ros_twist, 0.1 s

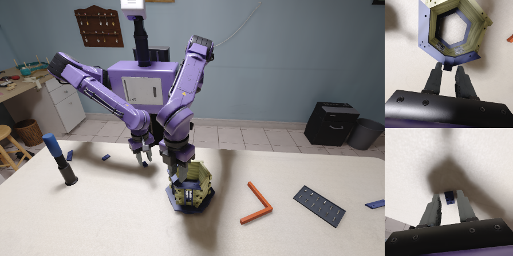R 412 65 47, 0 0 -100, 65 -76 0, 33. L 600 245 178, 0 0 -100, 50 87 0, 29. Base. Camera 993 316 620, -83 -6 -56, -7 100 1

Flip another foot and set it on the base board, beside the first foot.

right_twist: {linear: {x: -0.004, y: -0.001, z: -0.026}, angular: {x: 0.00, y: 0.00, z: 0.00}}
right_gripper: {position: 0.033}
left_twist: {linear: {x: 0.000, y: 0.000, z: 0.000}, angular: {x: 0.00, y: 0.00, z: 0.00}}
left_gripper: {position: 0.029}
cmd_vel: {linear: {x: 0.000, y: 0.000}, angular: {z: 0.00}}
